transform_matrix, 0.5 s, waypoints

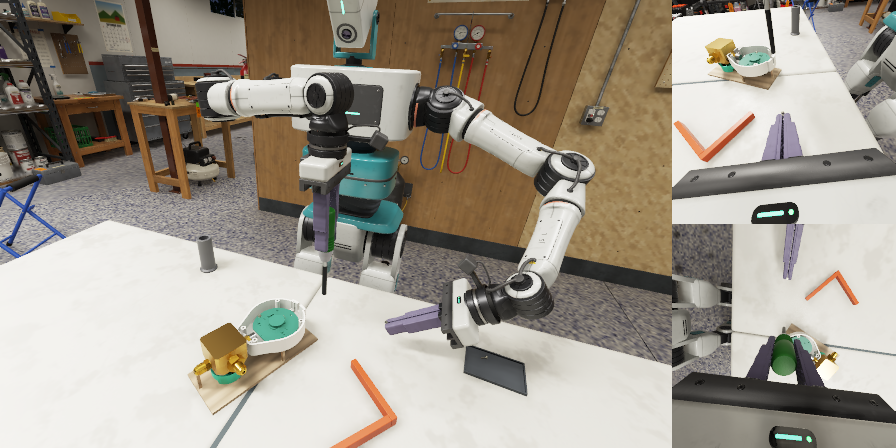R 448 88 241, -1 1 -100, 100 2 -1, 33. L 433 239 61, 0 -81 -59, -100 -5 6, 2. Base. Camera 933 280 540, -84 -30 -45, -36 93 4
right matrix: -0.019 1.000 -0.006 0.448 1.000 0.019 0.008 0.088 0.009 -0.006 -1.000 0.241; gripper: 0.033
left matrix: 0.076 -0.997 0.003 0.433 -0.591 -0.047 -0.806 0.239 0.803 0.059 -0.593 0.061; gripper: 0.002
base: 0.000 0.000 0.000

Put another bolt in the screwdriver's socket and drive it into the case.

right matrix: -0.020 1.000 -0.005 0.449 1.000 0.020 0.008 0.088 0.008 -0.005 -1.000 0.242; gripper: 0.000
left matrix: 0.003 -1.000 0.015 0.444 -0.172 -0.015 -0.985 0.132 0.985 0.000 -0.172 0.075; gripper: 0.000
base: 0.000 0.000 -0.001
